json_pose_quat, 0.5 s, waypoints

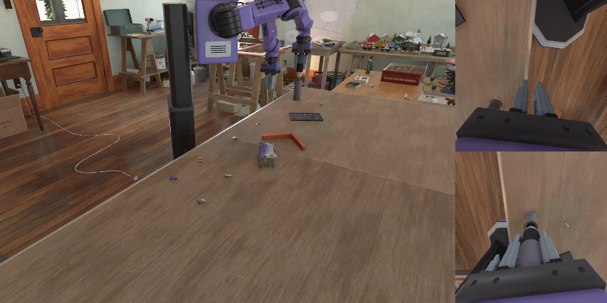R 540 106 182, 0 0 -100, 82 -58 0, 34. L 368 90 91, 0 0 -100, -65 76 0, 16. Base. Camera -205 -1466 524, 19 87 -45, 98 -22 0
{"right": {"position": [0.540, 0.106, 0.182], "rotation": [0.001, 0.888, 0.459, -0.001], "gripper": 0.034}, "left": {"position": [0.368, 0.090, 0.091], "rotation": [0.003, 0.348, -0.937, 0.002], "gripper": 0.016}, "base": [0.000, 0.000, 0.000]}

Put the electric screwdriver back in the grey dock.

{"right": {"position": [0.539, 0.105, 0.168], "rotation": [0.002, 0.889, 0.458, 0.002], "gripper": 0.024}, "left": {"position": [0.369, 0.089, 0.092], "rotation": [0.005, 0.354, -0.935, 0.002]}}
